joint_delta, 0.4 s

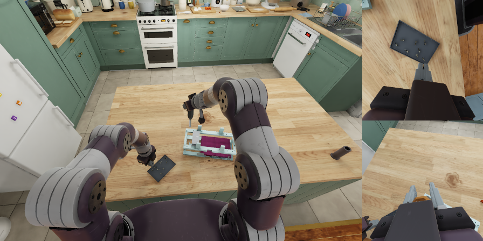R joints -5 25 31 83 -88 -11 72, 622 -99 308, 63 24 -74, 40 -92 4, 35. L joints -7 19 81 53 8 30 -119, 405 128 92, -5 -7 -100, -87 49 1, 2. Torso joints 787. Base. Camera 21 -7 899, 64 -6 -76, -9 -100 0

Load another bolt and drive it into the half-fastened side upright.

R452517490461685726564490 L573410510563479518447498 B500500500
